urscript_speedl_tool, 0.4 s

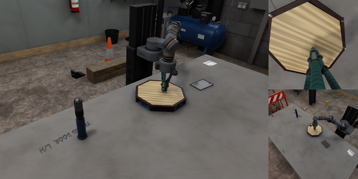R 212 658 1093, 0 100 0, 42 0 91, 9. Base. Camera 715, 2 52 85, 100 -4 0

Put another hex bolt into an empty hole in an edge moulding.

speedl(in_tool([-0.006, -0.002, -0.007, 0.00, 0.00, 0.00]), a=5)
rq_move(236)
set_base([0.000, 0.000, 0.000])
